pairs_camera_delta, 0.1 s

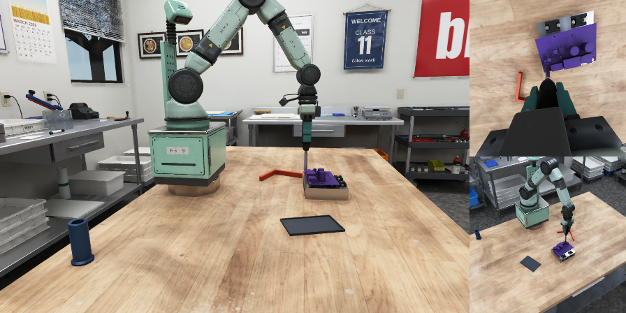R 264 -69 1139, 3 98 22, -16 22 -96, 33. Camera 372, -2 -98 -22

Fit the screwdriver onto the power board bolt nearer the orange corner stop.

position x=+0 y=+0 z=+0 rotation rx=+0.1 ry=-0.1 rz=+0.2 grip=-33
